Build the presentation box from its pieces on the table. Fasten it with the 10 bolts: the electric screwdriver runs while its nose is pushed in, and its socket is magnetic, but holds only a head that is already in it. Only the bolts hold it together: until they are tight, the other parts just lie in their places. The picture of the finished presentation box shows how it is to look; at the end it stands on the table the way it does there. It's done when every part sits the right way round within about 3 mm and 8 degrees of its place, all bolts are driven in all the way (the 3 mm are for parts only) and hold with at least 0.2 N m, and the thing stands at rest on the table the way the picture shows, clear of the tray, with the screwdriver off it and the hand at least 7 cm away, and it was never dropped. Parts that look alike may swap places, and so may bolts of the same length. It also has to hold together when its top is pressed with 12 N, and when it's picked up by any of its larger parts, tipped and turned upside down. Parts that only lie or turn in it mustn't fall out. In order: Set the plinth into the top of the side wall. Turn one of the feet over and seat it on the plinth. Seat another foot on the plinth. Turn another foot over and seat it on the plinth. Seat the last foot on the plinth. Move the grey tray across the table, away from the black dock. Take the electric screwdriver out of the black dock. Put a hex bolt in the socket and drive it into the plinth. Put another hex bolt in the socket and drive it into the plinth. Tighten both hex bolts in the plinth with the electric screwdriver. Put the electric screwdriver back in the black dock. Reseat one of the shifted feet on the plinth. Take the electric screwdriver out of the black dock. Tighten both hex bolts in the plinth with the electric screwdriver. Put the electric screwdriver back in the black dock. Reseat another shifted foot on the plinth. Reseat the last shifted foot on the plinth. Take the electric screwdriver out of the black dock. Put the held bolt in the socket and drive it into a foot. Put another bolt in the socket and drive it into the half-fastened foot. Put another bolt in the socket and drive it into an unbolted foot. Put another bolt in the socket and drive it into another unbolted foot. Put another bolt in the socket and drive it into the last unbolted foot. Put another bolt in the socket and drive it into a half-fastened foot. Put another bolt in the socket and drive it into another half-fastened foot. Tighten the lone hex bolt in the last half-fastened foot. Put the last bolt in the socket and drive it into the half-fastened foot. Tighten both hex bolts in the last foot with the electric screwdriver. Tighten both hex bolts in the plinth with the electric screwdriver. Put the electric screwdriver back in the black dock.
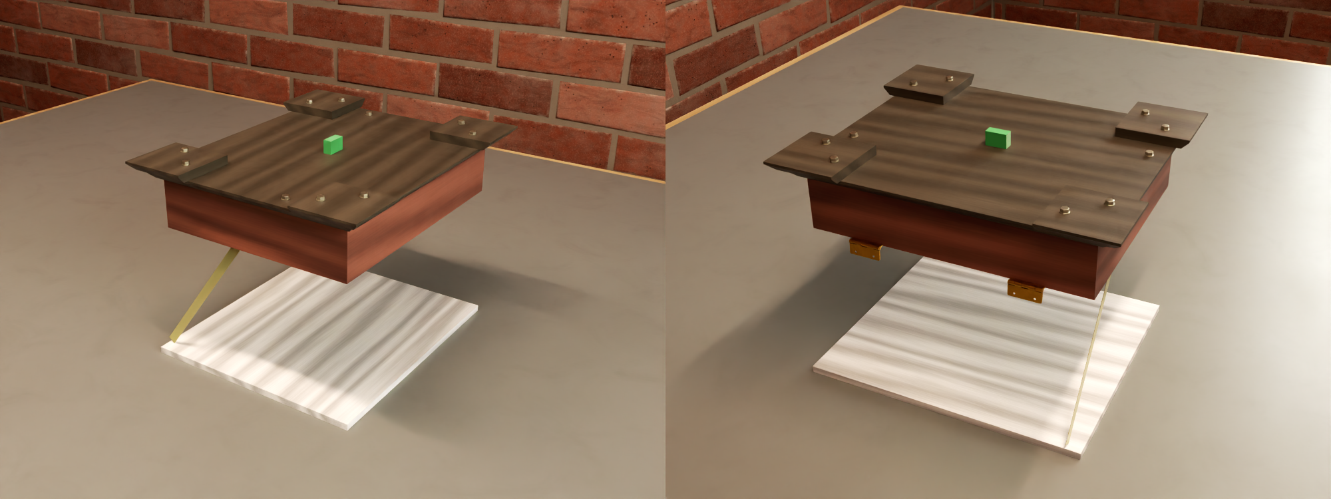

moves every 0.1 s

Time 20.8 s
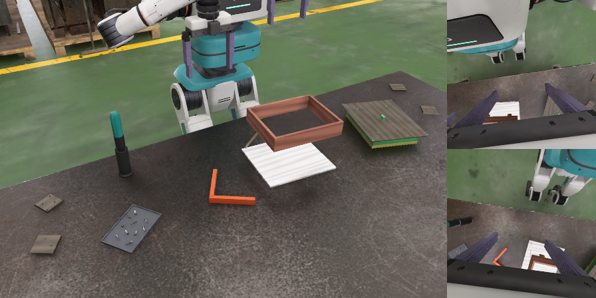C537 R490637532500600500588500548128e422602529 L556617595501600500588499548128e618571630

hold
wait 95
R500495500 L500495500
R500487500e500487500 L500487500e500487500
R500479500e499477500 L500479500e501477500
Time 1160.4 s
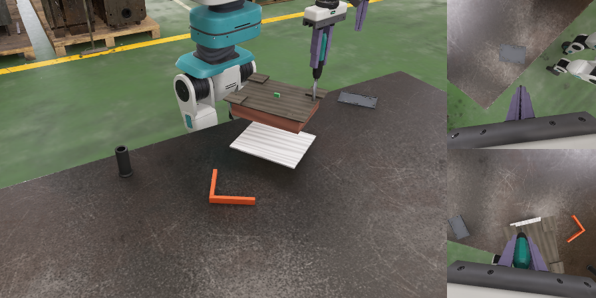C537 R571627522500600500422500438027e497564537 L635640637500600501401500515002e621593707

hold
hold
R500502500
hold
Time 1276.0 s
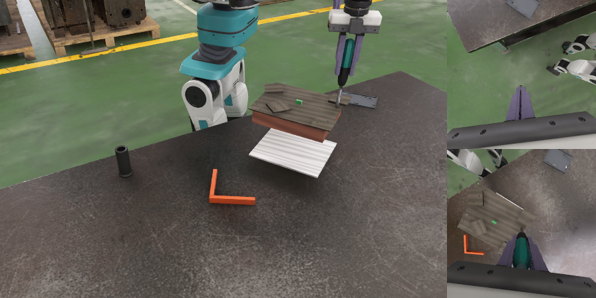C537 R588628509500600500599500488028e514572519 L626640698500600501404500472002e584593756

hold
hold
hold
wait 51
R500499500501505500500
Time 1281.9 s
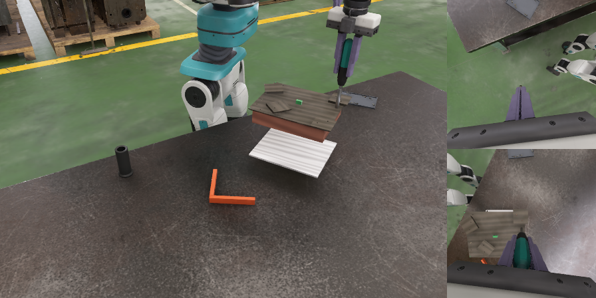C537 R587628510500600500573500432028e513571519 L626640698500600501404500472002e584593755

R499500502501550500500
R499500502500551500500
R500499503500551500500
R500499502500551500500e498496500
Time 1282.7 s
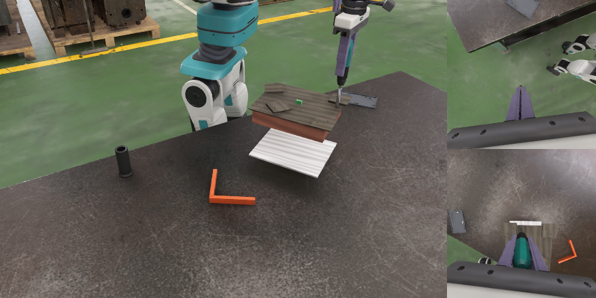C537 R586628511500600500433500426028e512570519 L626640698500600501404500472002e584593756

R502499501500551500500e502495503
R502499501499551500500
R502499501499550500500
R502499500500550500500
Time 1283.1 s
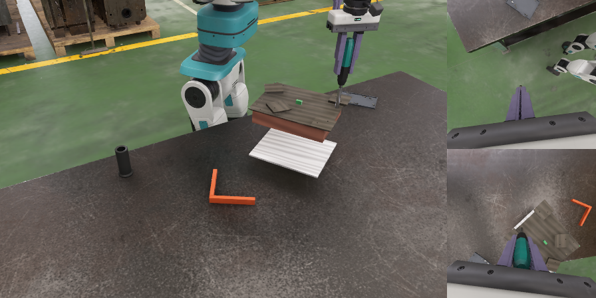C537 R587628512500600500400500494028e513568520 L626640698500600501404500472002e584594755

R502498500500551500500
R502498500499551500500
R502498499499550500500
R502498499500550500500
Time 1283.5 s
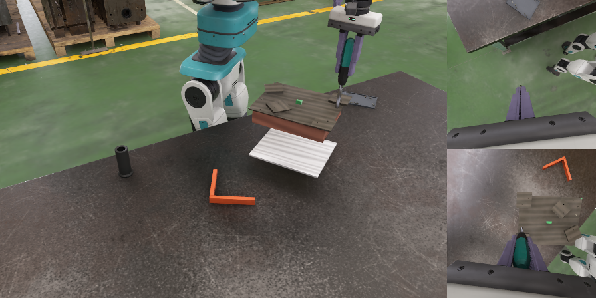C537 R588628512500600500424500566028e514568520 L626640698500600501404500472002e584594755

R501498498500551500500e501494502
R501498499499546500500
R500498499499527500500
R500498500500509500500
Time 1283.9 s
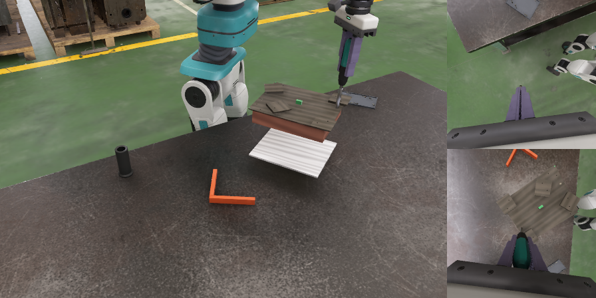C537 R589628511500600500468500595028e514566521 L626640698500600501404500472002e584594755

hold
hold
hold
hold
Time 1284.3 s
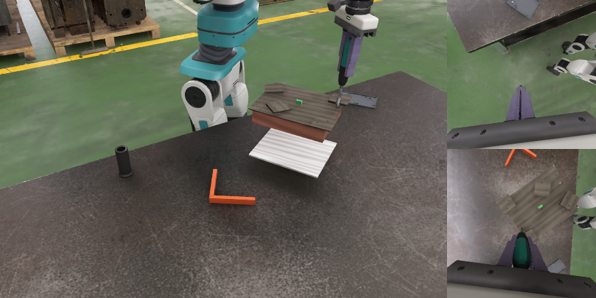C537 R589628511500600500469500595028e514566521 L626640698500600501404500472002e584594755

hold
hold
hold
hold
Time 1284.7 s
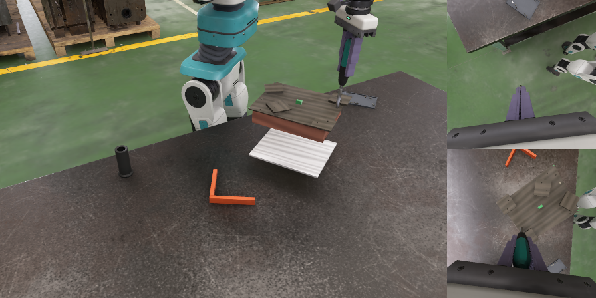C537 R589628511500600500469500595028e514566521 L626640698500600501404500472002e584594755

hold
hold
hold
hold
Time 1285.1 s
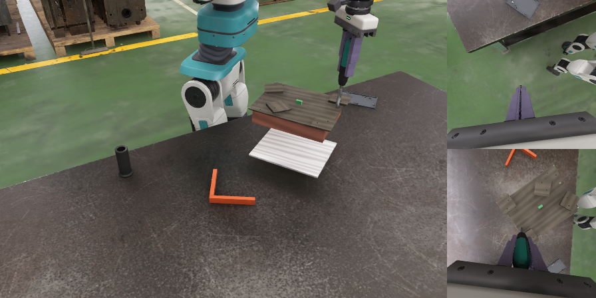C537 R589628511500600500469500595028e514566521 L626640698500600501404500472002e584594755

hold
R499496500
R499495500
R499494500500499500500
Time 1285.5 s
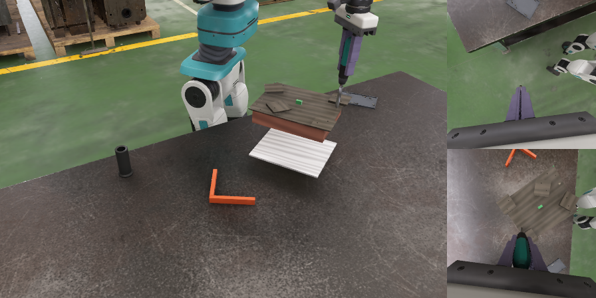C537 R588626511500600500469500595028e514566521 L626640698500600501404500472002e584594755

R500496501500495500500
R500498500500482500500
R500499500500469500500
R500499500500460500500
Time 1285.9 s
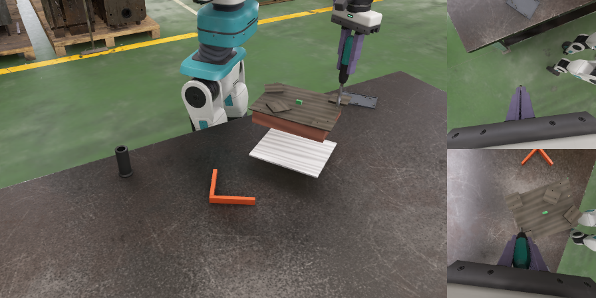C537 R588626511500600500438500579028e514566521 L626640698500600501404500472002e584594755

R500499500500455500500
R500499500500453500500
R500499500500453500500
R500499500500452500500
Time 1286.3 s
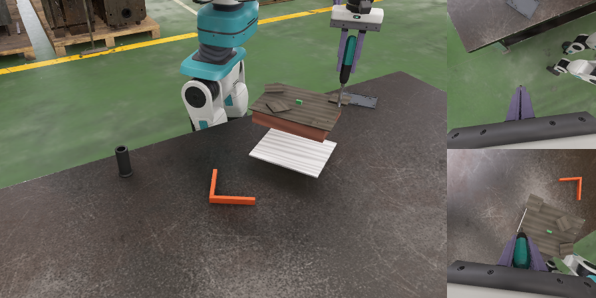C537 R588626511500600500402500519028e515568521 L626640698500600501404500472002e584594755

R499499500500452500500
R499499500500452500500e499499500
R500499499500452500500
R500498499500452500500
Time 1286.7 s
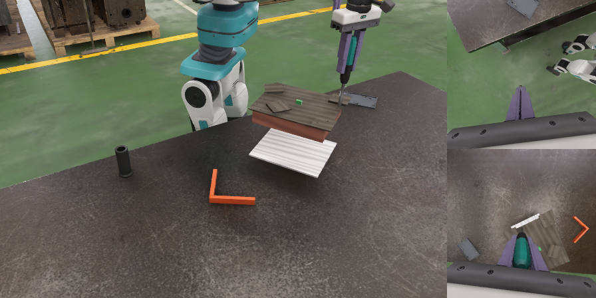C537 R588626510499600500415499448028e515568521 L626640698500600501404500472002e584593755

R500499500500452500500
R500499500500453499500
R500499500500453500500
R500499500500452500500
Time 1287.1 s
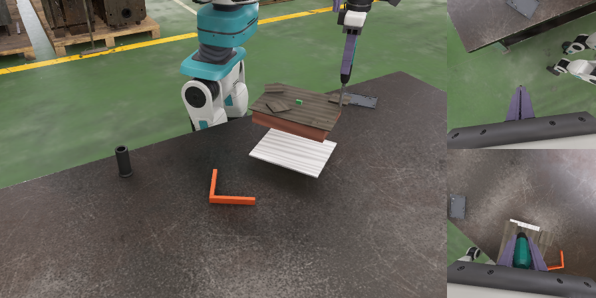C537 R588626510499600500471500404028e515569520 L626640698500600501404500472002e584593755

R500499500500452500500
R499499500501452500500
R499499500501452500500e500499500
R500499499500452500500
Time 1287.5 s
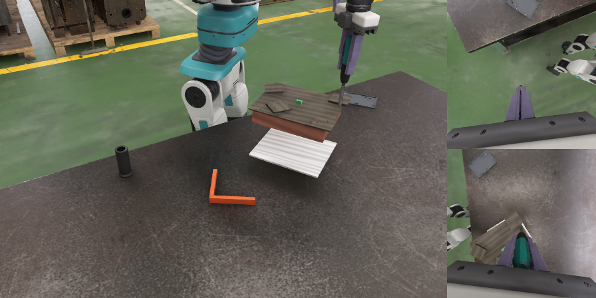C537 R588626510500600500543500410028e515570520 L626640698500600501404500472002e584594755

R500499500500452500500
R500499500500452500500
R500499500500452500500
R501499500500452500500
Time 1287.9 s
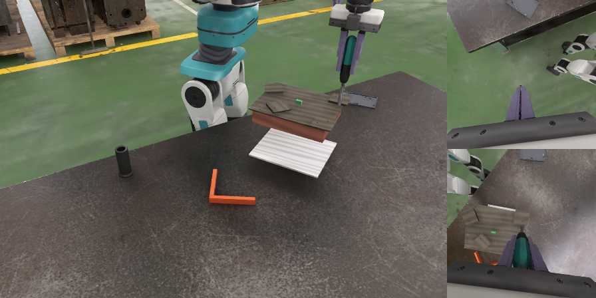C537 R589626510500600500593500463028e515571520 L626640698500600501404500472002e584594755

R501499500500452500500
R500499500500452500500
R500499500500452500500e499498500
R500500499500452500500
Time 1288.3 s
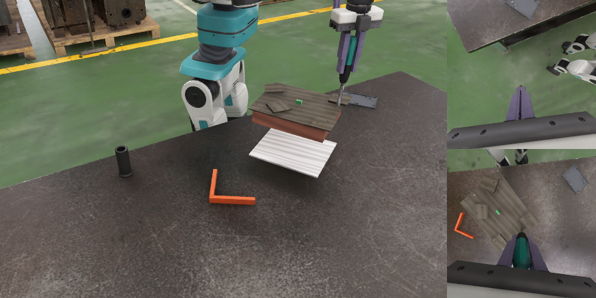C537 R589626510500600500594500535028e515571520 L626640698500600501404500472002e584593755

R500499499500455500500
R500499500500465500500
R500499500500476500500
R500499500500488500500
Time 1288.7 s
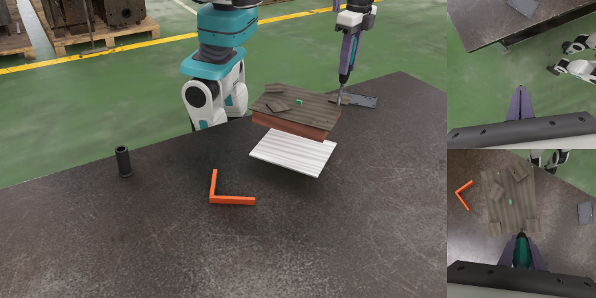C537 R589626510500600500568500574028e515572520 L626640698500600501404500472002e584593756

R500499500
hold
R500499500500500500500
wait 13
R499500500
R499501500
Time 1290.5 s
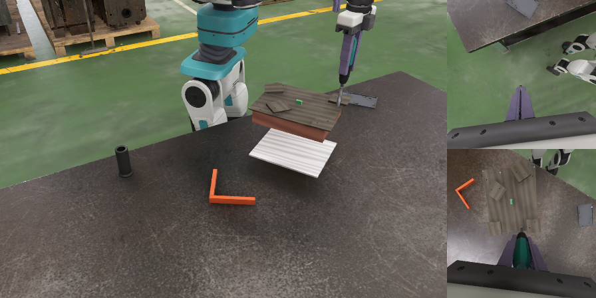C537 R589626510500600500567500574028e515572520 L626640698500600501404500472002e584593755

hold
R500500500
R500500500
hold
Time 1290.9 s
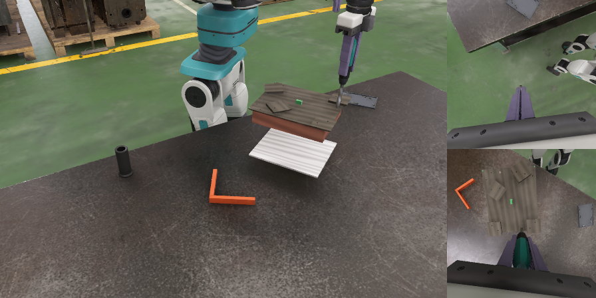C537 R589627510500600500567500574028e515572520 L626640698500600501404500472002e584593755

hold
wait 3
R499500501
R499502501500501500500
R499502501500510500500
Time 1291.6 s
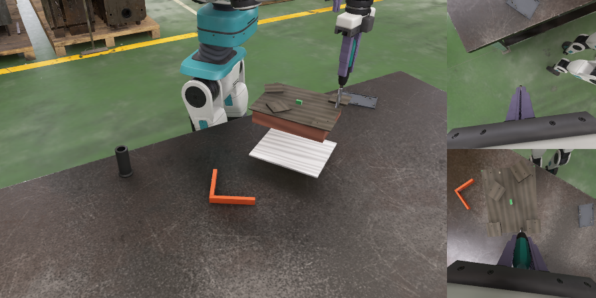C537 R589627510500600500569500572028e515572519 L626640698500600501404500472002e584593755

R499500500500520500500
R499500500500524500500
R498500501501525500500
R498500501501525500500
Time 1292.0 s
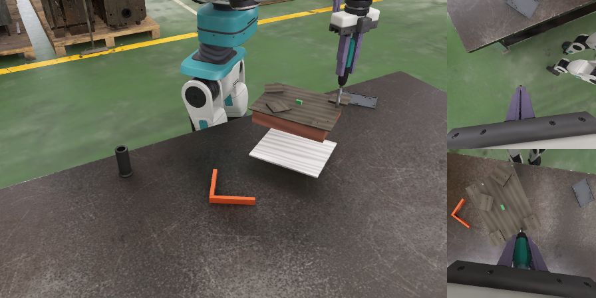C537 R588627510500600499590500543028e514572519 L626640698500600501404500472002e584593755

R499500501501525500500
R499500500501525501500
R499500500501525501500
R499500500500525500500e499496501
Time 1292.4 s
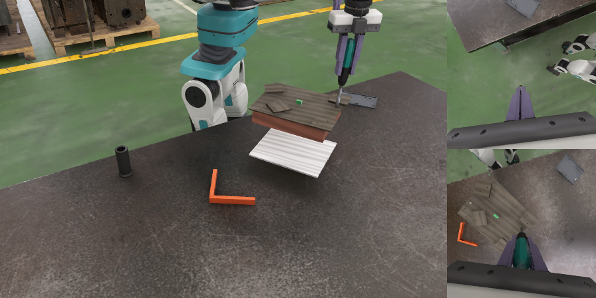C537 R588627509500600500600500505028e514572519 L626640698500600501404500472002e584593756

R499500500500525500500
R500498500500524500500
R499498501500523500500
R499498501500520500500
